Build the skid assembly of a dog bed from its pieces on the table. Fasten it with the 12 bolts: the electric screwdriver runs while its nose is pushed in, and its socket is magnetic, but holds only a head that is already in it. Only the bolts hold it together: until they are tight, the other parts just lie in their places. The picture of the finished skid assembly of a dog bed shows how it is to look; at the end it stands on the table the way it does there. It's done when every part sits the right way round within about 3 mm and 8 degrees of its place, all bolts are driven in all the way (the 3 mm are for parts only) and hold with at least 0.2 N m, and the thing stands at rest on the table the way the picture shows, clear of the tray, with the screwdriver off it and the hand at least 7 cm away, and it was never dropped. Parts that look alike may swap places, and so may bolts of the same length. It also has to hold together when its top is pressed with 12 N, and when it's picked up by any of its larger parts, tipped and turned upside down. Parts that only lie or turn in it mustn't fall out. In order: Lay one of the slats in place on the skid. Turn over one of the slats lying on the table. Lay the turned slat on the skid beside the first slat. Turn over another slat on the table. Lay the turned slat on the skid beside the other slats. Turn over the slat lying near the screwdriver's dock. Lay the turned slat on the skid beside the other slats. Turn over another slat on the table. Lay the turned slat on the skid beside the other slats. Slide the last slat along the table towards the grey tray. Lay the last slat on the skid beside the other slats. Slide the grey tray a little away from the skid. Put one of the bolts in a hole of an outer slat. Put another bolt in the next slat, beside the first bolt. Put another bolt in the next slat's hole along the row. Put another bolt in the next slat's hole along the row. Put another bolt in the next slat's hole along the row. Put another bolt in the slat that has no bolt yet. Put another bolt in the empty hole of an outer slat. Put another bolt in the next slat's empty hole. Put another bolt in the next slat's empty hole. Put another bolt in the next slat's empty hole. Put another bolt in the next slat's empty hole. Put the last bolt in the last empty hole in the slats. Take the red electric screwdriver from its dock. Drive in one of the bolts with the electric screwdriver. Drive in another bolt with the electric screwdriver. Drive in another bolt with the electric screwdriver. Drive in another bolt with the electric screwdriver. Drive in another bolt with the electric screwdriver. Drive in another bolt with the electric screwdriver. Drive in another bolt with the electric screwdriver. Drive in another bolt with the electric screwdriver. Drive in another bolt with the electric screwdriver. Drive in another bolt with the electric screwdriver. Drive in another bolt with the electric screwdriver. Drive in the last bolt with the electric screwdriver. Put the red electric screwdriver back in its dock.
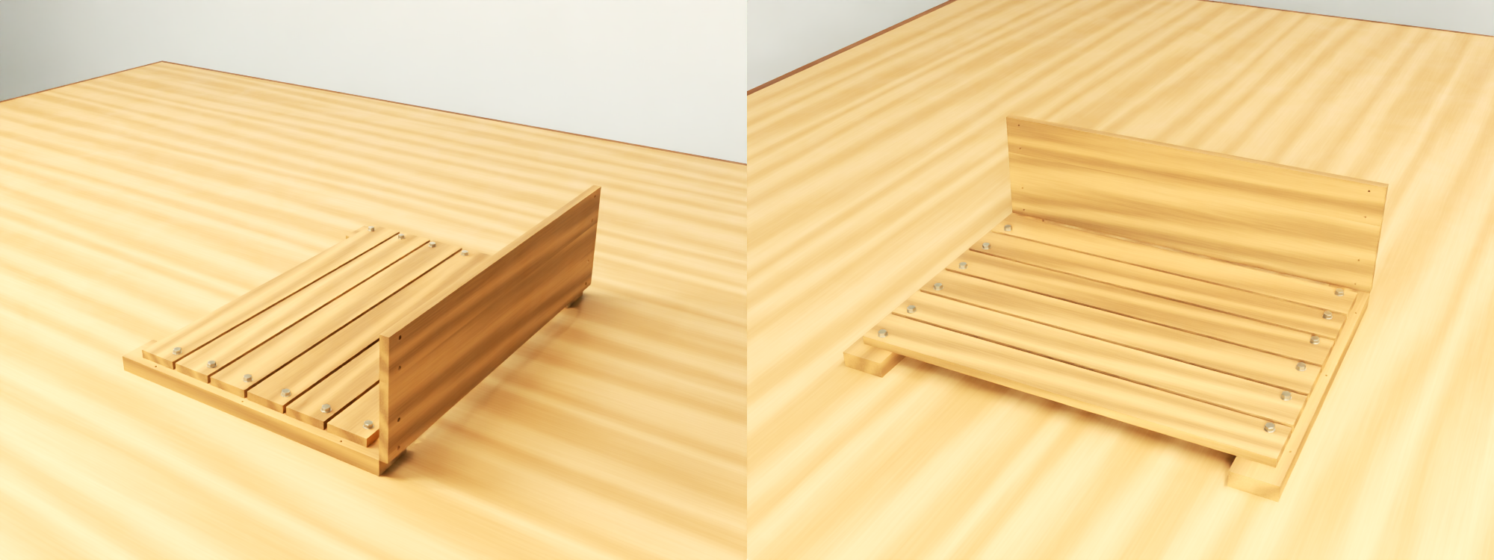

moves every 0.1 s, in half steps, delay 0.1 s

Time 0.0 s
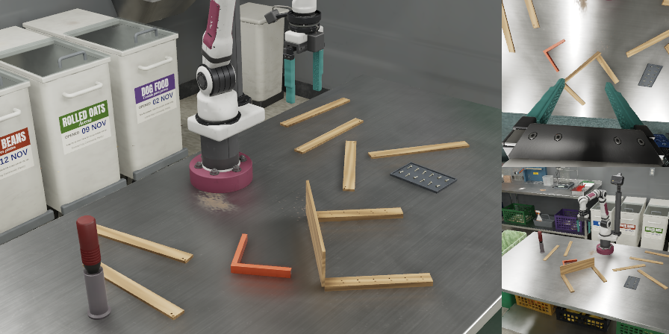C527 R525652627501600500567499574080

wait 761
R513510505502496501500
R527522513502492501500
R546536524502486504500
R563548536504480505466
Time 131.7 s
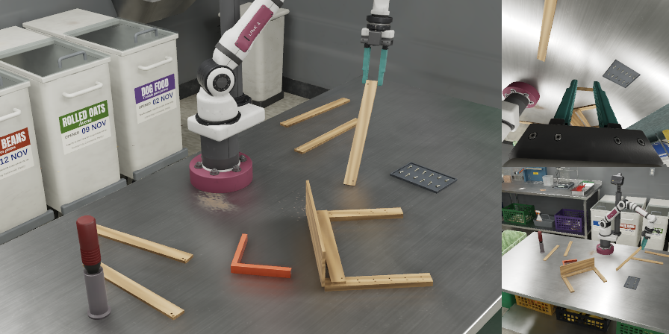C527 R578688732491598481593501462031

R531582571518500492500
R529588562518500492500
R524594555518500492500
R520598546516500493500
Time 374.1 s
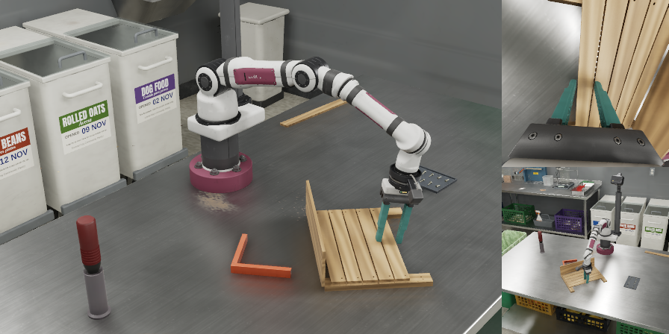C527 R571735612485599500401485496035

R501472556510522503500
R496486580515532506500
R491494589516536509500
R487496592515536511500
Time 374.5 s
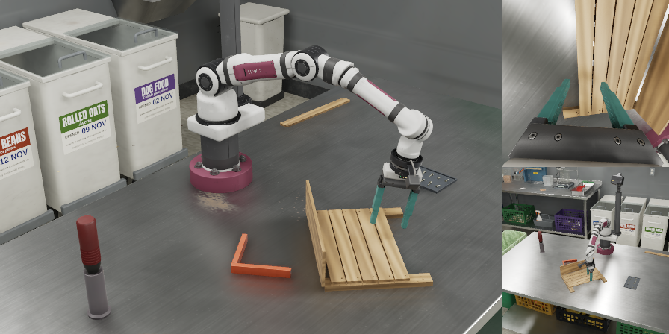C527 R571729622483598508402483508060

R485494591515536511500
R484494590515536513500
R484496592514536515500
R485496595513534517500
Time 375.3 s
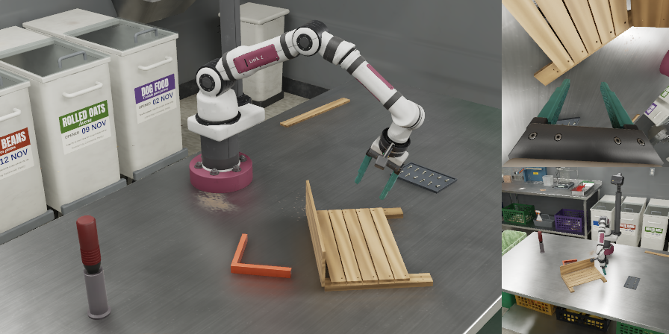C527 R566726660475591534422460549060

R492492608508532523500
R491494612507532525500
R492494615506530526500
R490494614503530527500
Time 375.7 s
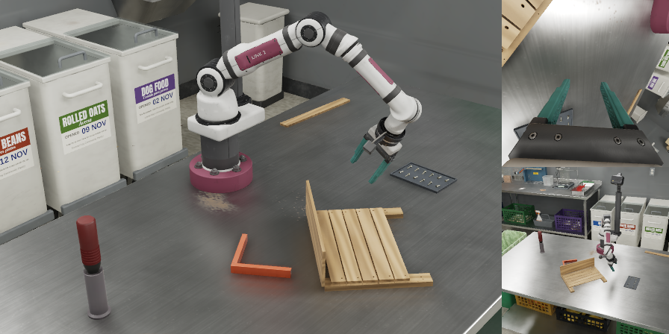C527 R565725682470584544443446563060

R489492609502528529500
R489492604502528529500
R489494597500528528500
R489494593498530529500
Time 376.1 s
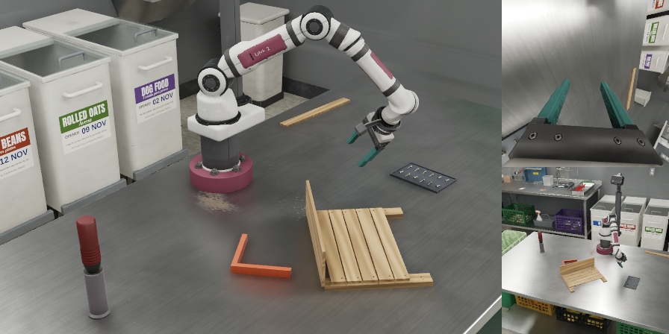C527 R563723705463577552468437571060

R487492587497528530500
R486492586497528530500
R483494587497526530500
R480494592497524530500
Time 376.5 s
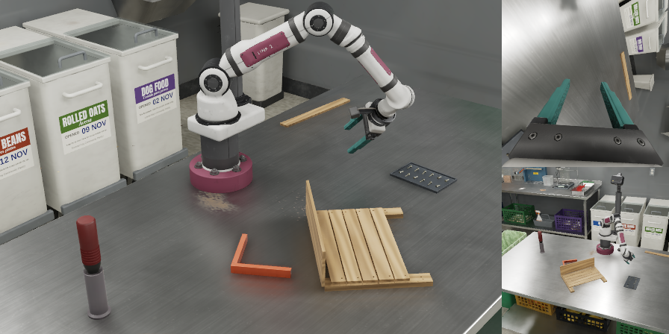C527 R561722721459572556493436576060

R479492594496524532500
R476492599493522533500
R472494602490520534500
R472494606490520534500
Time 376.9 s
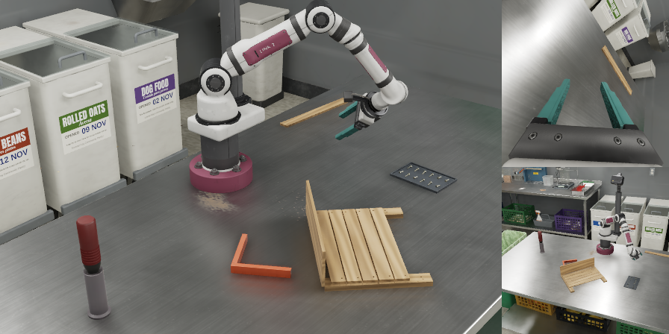C527 R556721743452563561523442578060

R473492609488520533500
R476494611488518533500
R478496612488518530500
R478496612488518530500
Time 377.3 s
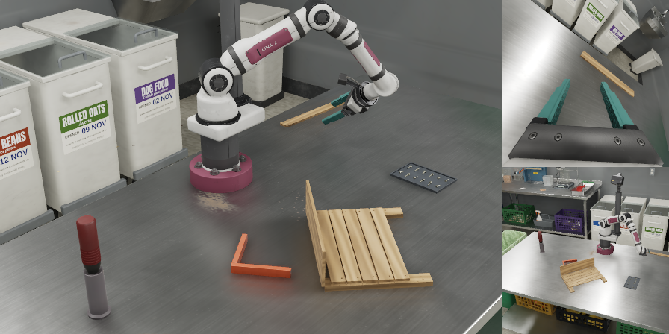C527 R550720765446557562545458579060

R480494613489518528500
R483496612490518526500
R484496613490518526500
R483504612490518529500
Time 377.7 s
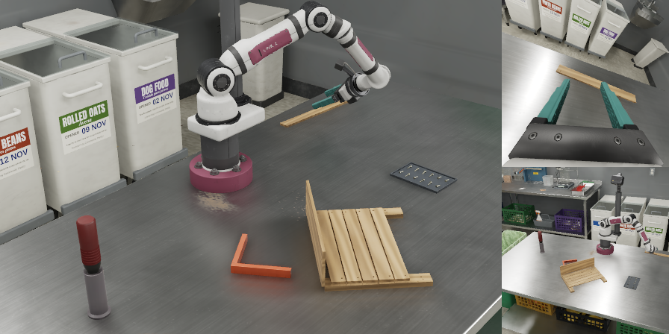C527 R546719788442552563561476576060

R482514609491518527500
R483532594492516523500
R485550572494512519500
R491556543498510512500
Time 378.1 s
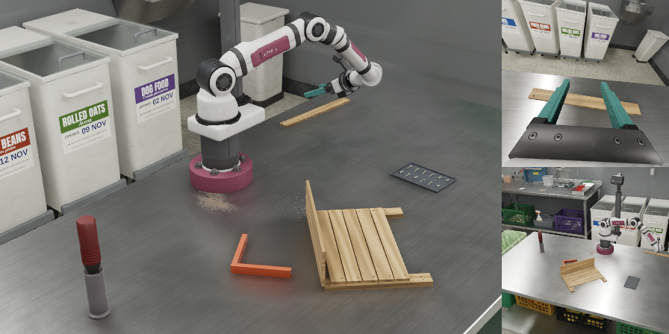C527 R542722809439545565571495571060

R496550519
R500534504500504500500
hold
hold
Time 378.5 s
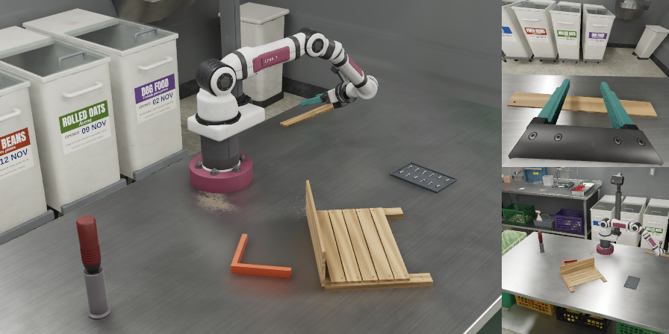C527 R540732815438543566573500568060

hold
hold
hold
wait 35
R500504500
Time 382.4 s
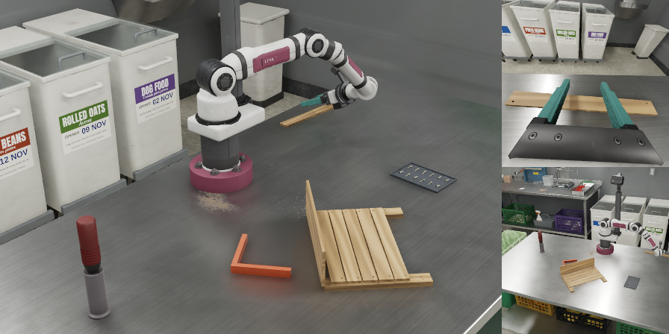C527 R541732815439543567574500568060

R500510500
R500516500
R502520501
R501522503
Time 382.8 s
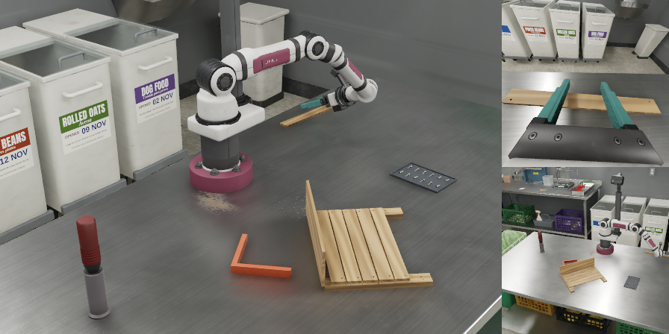C527 R541735815439543566574500568060

R499518502
R504512498
R511506488498500499500
R520502477496500495500
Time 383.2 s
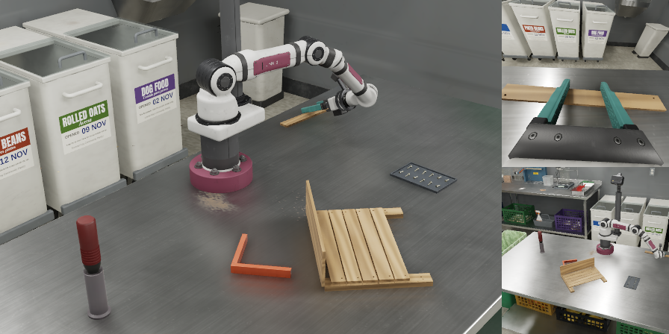C527 R541738815439543566574500568060

R530502467492500493500
R536502461491500492500
R541502456489502491500
R543504453487502490500
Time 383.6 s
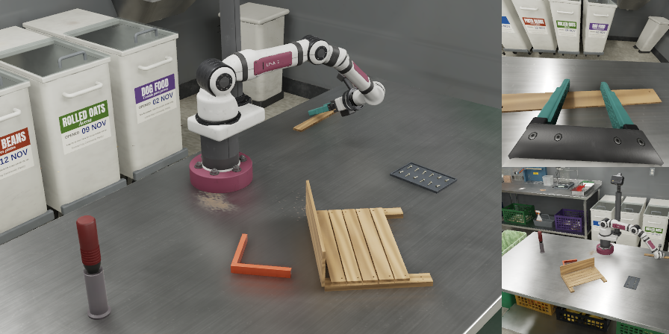C527 R547738808441548564573500568061

R544504451487500490500
R543504453489500491500
R543502453489500491500
R542502455487500490500
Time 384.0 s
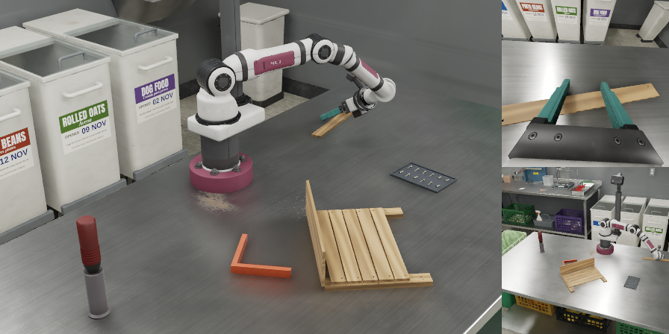C527 R556738798444557561574500568061

R542502455487500490500
R543502453490500490500
R543502453490500490500
R542500455489500491500
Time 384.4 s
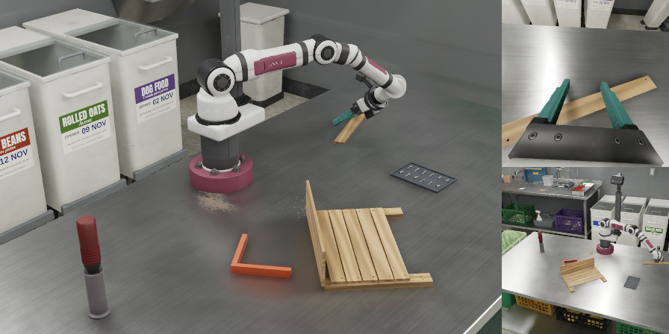C527 R565738788449566556574500568060

R541500456489500491500
R540502458491500492500
R535502462491500492500
R529502468492500493500
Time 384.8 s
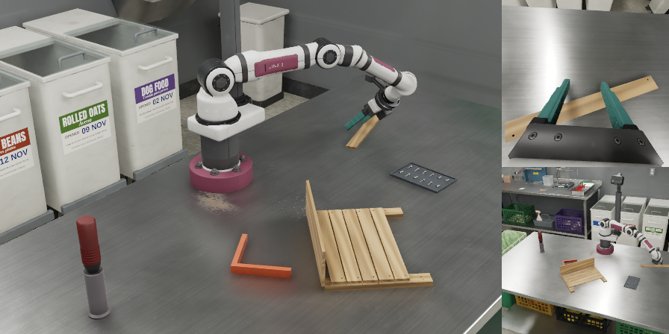C527 R574738779453572551574501568060

R520500477496500495500
R512500486498500496500
R506500494
hold
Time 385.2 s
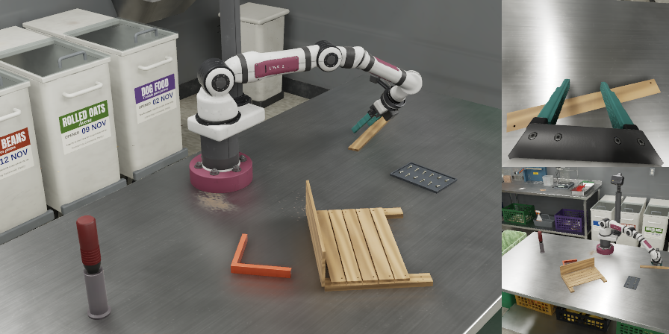C527 R578738775455575548574500568060

hold
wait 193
R499490502500500500486
R497472505499502502500
R497464505492506502500
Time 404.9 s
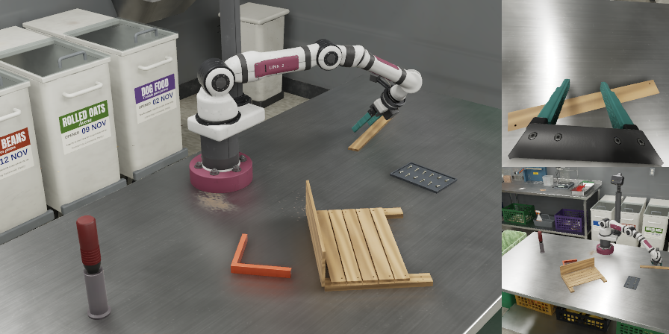C527 R578737775455575548574500568060

R499474502479512504500
R501488498472518505500
R502494497469522506500
R503496495469524503500
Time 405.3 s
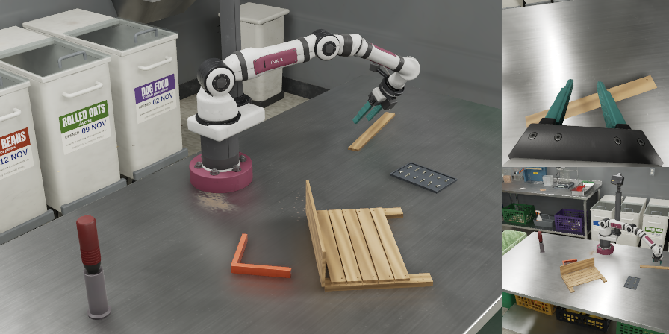C527 R577732775458581541580512559046

R506496494469524503500
R507496495469524501500
R507498495470526499500
R507496495471526498500
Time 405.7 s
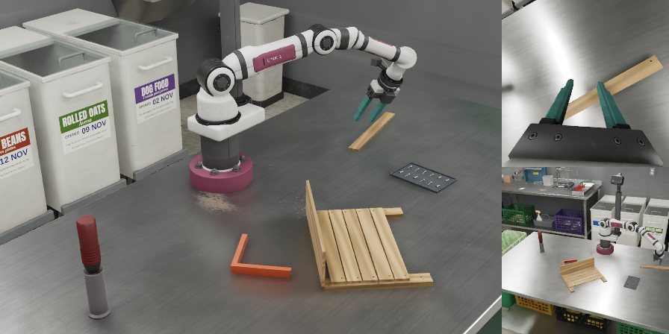C527 R579732774462588529588525540046

R508496493471528498500
R507496495472528496500
R507496495473528494500
R507496495476528493500
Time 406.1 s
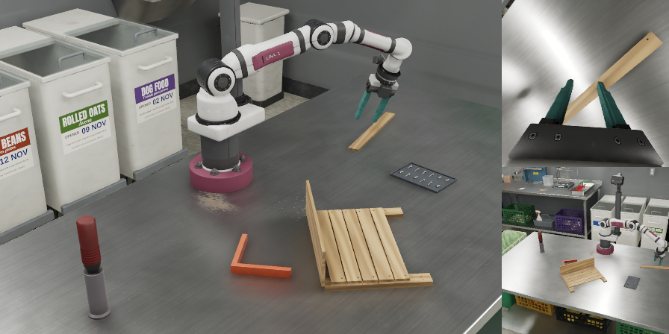C527 R580731772469594517595529515046

R507496495476528493500
R510494494475530491500
R510494494475530491500
R507494495478530490500
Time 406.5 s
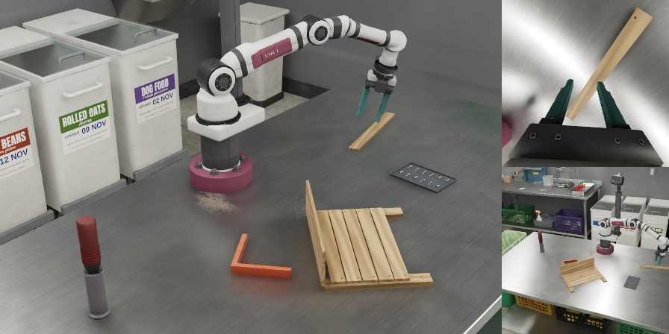C527 R582730770477597506597524490046

R507496495479530488500
R509494496480532486500
R509494496481532485500
R509498496483530486500
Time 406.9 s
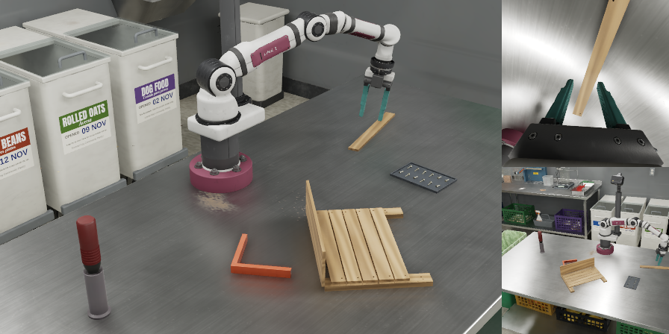C527 R583728769485599496593512465046

R508506498485526487500
R507516499490518490500
R503528499
R501526498498502499500
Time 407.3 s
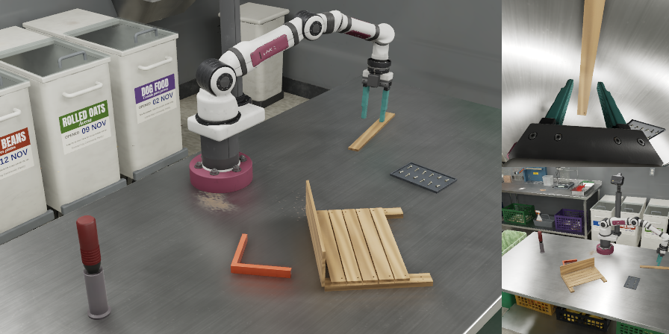C527 R585730769492599488587501450046

R500514500
hold
hold
hold
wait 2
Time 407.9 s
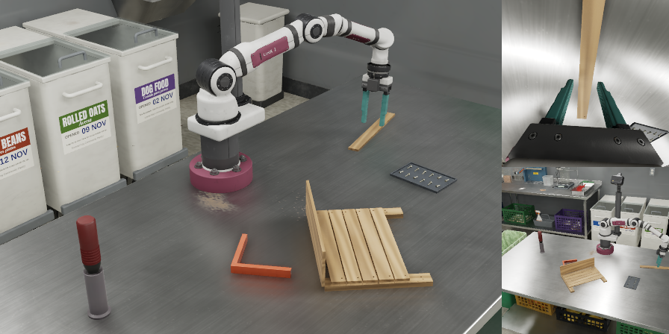C527 R585733769492599488586501450046

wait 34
R500504500
R501512498
R501518498
R500522500
R500522500
